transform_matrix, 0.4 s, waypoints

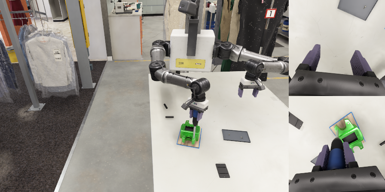R 645 45 202, 6 -3 -100, -49 -87 0, 31. L 401 341 222, 0 0 -100, 17 -98 0, 74. Base. Camera 1611 -19 878, -84 -18 -50, -20 98 -3
right matrix: 0.871 -0.489 0.056 0.645 -0.488 -0.873 -0.029 0.045 0.063 -0.002 -0.998 0.202; gripper: 0.031
left matrix: 0.985 0.174 0.005 0.401 0.174 -0.985 -0.004 0.341 0.004 0.005 -1.000 0.222; gripper: 0.074
base: 0.000 0.000 0.000

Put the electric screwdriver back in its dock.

right matrix: 0.870 -0.489 0.054 0.644 -0.488 -0.872 -0.031 0.045 0.063 0.001 -0.998 0.200; gripper: 0.000
left matrix: 0.985 0.174 0.004 0.401 0.174 -0.985 -0.004 0.341 0.003 0.004 -1.000 0.222
